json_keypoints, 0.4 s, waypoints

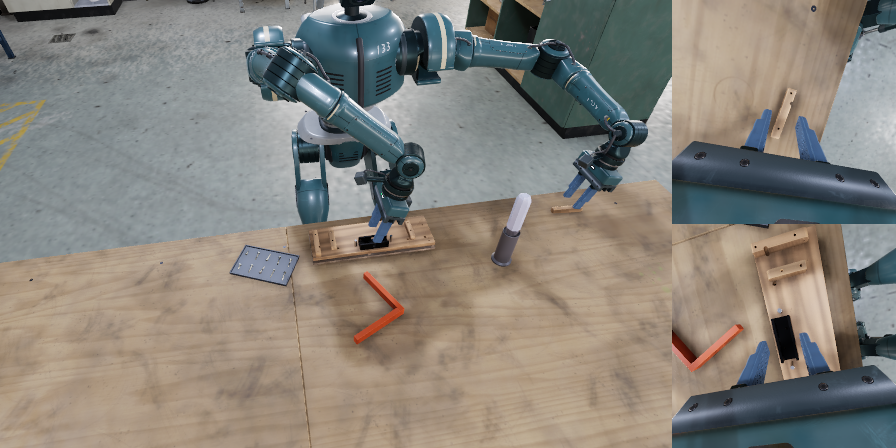R 430 -14 74, 0 -31 -95, -100 1 -1, 43. L 382 542 45, -3 -26 -96, -100 -3 3, 35. Base. Camera 1138 -212 819, -70 10 -70, 16 99 -2
{"right": {"points": [429.4, 23.6, 188.5, 461.3, -14.0, 74.6, 397.9, -13.2, 74.2]}, "left": {"points": [385.4, 573.7, 160.5, 354.9, 541.3, 45.7, 409.9, 542.9, 43.8]}, "base": [0.0, 0.0, 0.000]}

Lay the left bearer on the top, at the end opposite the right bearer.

{"left": {"points": [386.6, 580.9, 155.0, 355.1, 546.7, 41.0, 409.9, 541.7, 40.6]}, "base": [0.0, -0.2, 0.000]}
